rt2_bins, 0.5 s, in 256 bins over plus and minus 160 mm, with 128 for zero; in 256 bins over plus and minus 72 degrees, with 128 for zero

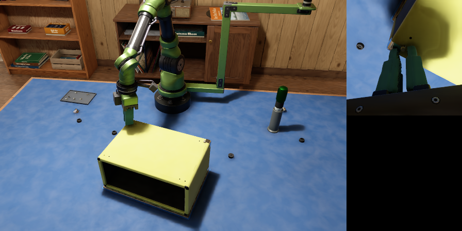R 346 -109 165, 2 -7 -100, 89 46 -2, 12. Camera 1140 166 814, -78 -11 -61, -13 99 -1

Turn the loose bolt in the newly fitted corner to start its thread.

0 131 134 128 128 128 225 222
